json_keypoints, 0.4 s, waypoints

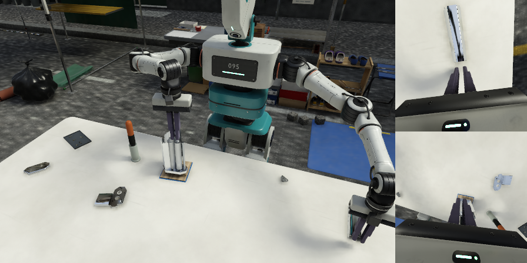R 513 -104 295, 1 0 -100, 26 -96 0, 8. L 506 582 47, 0 1 -100, 3 100 0, 13. Base. Camera 1219 309 887, -74 -34 -58, -40 92 -2
{"right": {"points": [512.6, -104.3, 415.3, 509.6, -90.6, 295.3, 517.0, -117.6, 295.3]}, "left": {"points": [506.8, 581.2, 167.4, 506.9, 598.4, 47.5, 505.8, 565.2, 47.3]}, "base": [0.0, 0.0, 0.000]}

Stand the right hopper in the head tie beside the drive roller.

{"right": {"points": [512.4, -104.5, 415.3, 509.2, -90.3, 295.3, 516.9, -118.2, 295.3]}, "left": {"points": [506.5, 580.6, 144.1, 507.8, 597.6, 24.1, 506.7, 564.4, 24.0]}}
